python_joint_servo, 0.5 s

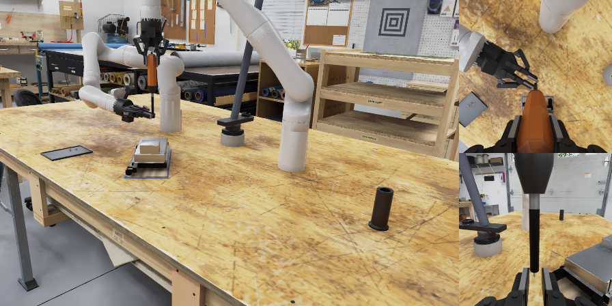R joints -70 82 -47 121 -5 57 136, 255 -231 875, -26 96 -11, 96 27 0, 15. L joints 59 41 -31 48 20 96 50, 247 -211 1089, 0 0 -100, -74 67 0, 32. Camera 1137 976 1203, -72 -62 -31, -67 74 5
right.servo_j([-1.225, 1.429, -0.817, 2.118, -0.087, 0.988, 2.365])
right.gripper.move(0.015)
left.servo_j([1.026, 0.715, -0.547, 0.832, 0.351, 1.667, 0.879])
left.gripper.move(0.032)

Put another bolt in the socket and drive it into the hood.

right.servo_j([-1.226, 1.431, -0.816, 2.116, -0.087, 0.988, 2.366])
left.servo_j([1.025, 0.712, -0.548, 0.829, 0.350, 1.670, 0.879])
left.gripper.move(0.000)
